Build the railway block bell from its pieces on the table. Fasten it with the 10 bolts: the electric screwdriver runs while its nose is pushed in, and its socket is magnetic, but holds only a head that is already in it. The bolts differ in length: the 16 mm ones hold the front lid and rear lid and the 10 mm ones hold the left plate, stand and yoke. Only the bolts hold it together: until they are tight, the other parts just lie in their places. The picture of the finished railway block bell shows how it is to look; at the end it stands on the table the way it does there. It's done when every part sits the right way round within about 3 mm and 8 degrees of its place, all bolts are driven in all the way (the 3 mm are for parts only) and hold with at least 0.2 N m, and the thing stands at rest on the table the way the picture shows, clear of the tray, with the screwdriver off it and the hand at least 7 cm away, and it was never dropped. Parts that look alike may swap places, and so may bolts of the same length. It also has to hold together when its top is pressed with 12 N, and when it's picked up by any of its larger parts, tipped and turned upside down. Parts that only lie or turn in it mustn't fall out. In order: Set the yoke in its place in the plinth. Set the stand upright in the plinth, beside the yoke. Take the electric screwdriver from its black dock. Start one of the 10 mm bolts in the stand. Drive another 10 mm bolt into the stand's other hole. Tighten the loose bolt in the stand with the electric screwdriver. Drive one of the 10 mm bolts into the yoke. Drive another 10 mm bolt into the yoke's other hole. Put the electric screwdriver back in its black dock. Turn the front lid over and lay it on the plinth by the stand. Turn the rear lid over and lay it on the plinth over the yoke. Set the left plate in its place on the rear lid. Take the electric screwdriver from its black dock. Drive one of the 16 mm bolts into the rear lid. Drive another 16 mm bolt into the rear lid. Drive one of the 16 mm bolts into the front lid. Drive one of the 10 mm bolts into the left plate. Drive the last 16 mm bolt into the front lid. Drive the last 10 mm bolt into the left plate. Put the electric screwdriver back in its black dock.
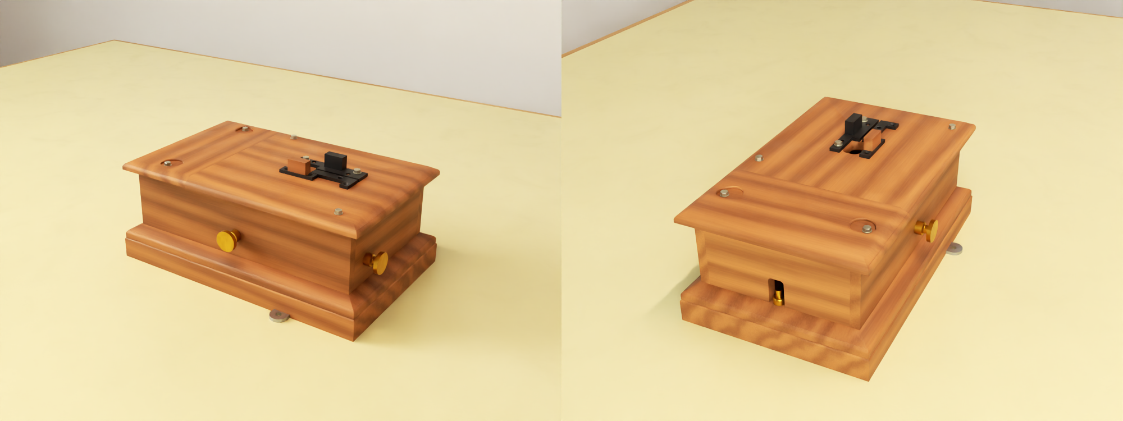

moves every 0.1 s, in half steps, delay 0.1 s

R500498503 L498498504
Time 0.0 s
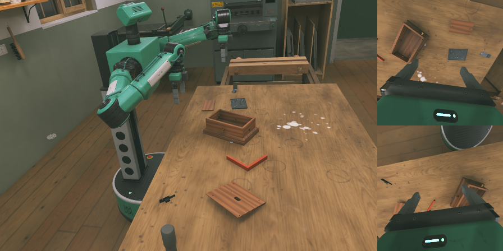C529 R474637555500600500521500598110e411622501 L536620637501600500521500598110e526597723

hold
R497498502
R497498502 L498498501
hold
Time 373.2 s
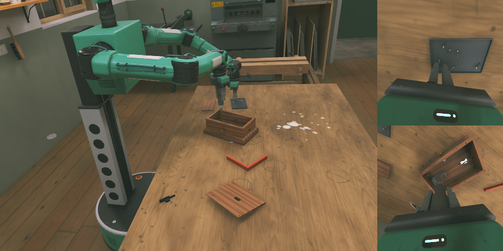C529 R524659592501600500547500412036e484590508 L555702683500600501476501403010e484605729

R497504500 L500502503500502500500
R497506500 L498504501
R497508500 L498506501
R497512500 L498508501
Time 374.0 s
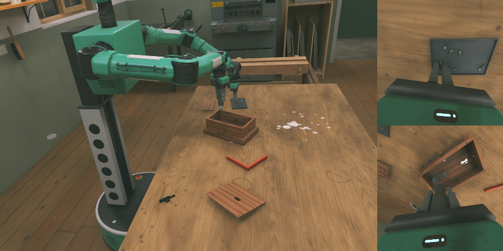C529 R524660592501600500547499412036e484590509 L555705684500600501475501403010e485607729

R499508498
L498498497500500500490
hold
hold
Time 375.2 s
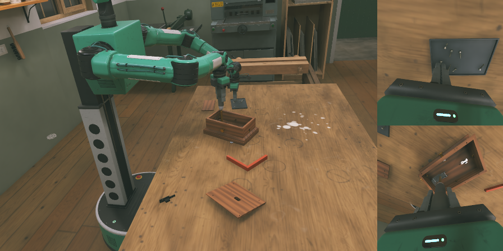C529 R525660592501600500547500412036e484591508 L555705684500600501475501403002e485607729

hold
hold
hold
hold
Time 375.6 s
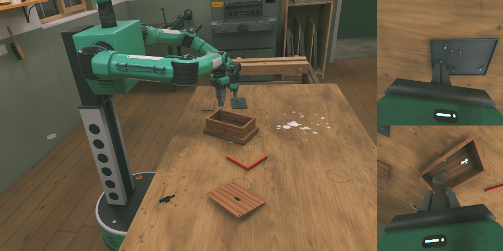C529 R524661592501600500547500412036e484591508 L555705684500600501475501403002e485607729

hold
hold
R496508498
hold
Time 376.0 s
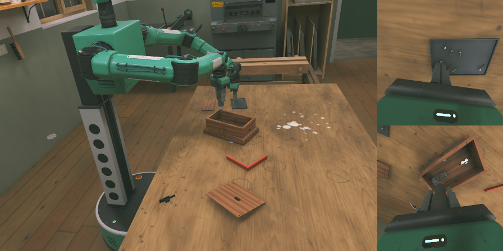C529 R524661592501600500547500412036e484591508 L555705684500600501475501403002e485607729

hold
R497508500
hold
R496508498
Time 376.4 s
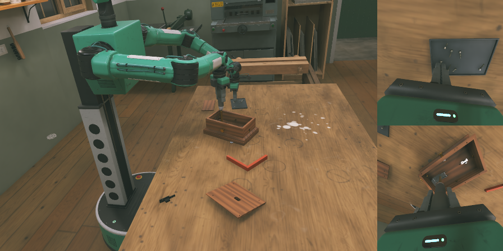C529 R524661592501600500547500412036e484591508 L555705684500600501475501403002e485607729

hold
hold
R496508498
hold
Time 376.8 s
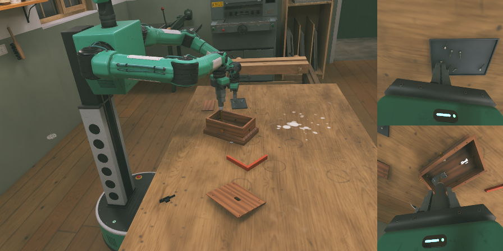C529 R524661592501600500547500412036e484591508 L555705684500600501475501403002e485607729

R497508500
hold
hold
R496508498
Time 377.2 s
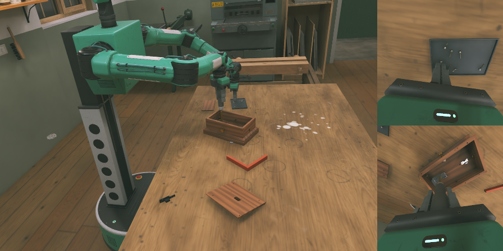C529 R524661592501600500548500412036e484591509 L555705684500600501475501403002e485607729

hold
hold
hold
hold
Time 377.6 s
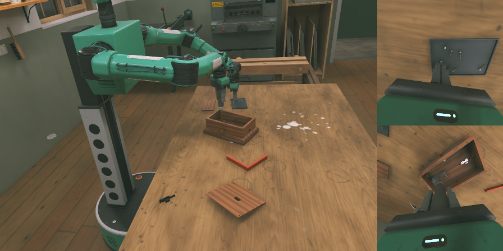C529 R524661592501600500547500412036e484591508 L555705684500600501475501403002e485607729

hold
hold
hold
hold
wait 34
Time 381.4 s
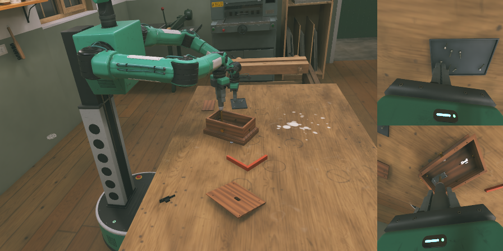C529 R524661592501600500547500412036e484591508 L555705684500600501475501403002e485607729

hold
hold
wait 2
L497496500
R496506498 L497490500
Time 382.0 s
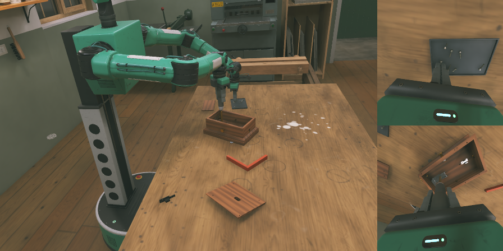C529 R524661592501600500547500412036e484591508 L555705684500600501475501403002e485607729

R496502498 L497482495499502498500
R498498497 L494472487496504498500
R497494500 L489462474494510495500
R497490500 L485454454489516491500
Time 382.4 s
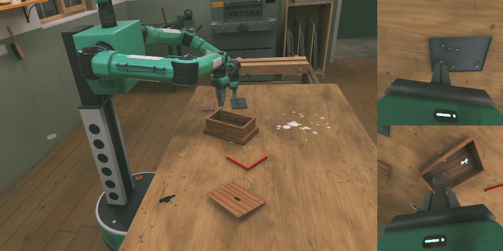C529 R525660592501600500547500412036e484591508 L554701683501600499473499404002e484606730

R497478500 L478448437482524488500
R499462498 L469444424478528486500
R499444498 L464440418477532482500
R498434501503500500500 L462438414478534479500
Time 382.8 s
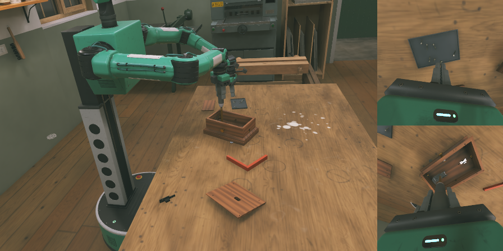C529 R525655592501600501547500412036e484589508 L549690669509598485456491411002e480602735

R507426503508500504500 L464438413478534479500
R519424503516500509500 L463440409477534477500e490490510
R537426504528500515500 L468442408477532474500
R549426504538500520500 L469442410479532473500
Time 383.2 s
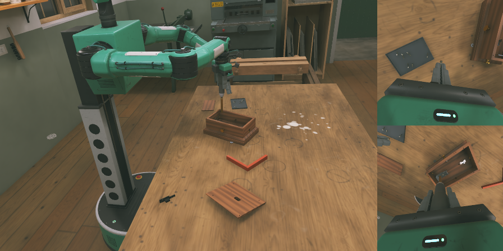C529 R528641593496600509547509412036e484583507 L542678651519592467434487426002e476600739

R558426506545500522500 L468442412481530472500
R563424510546500524500 L467438414482530471500
R556434514545500522500 L469442424483526473500
R544450518538500520500 L474452435486522476500e507498495
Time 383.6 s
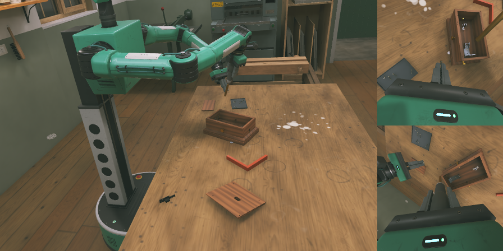C529 R540626594480590539542544421036e484586507 L536666633528582450418493444002e475600740

R528470515529502514500 L480464450489516481500
R513486515519502509500 L486474466492510486500
R502498510511500505500 L489486481
R497504509 L494492492498502497500
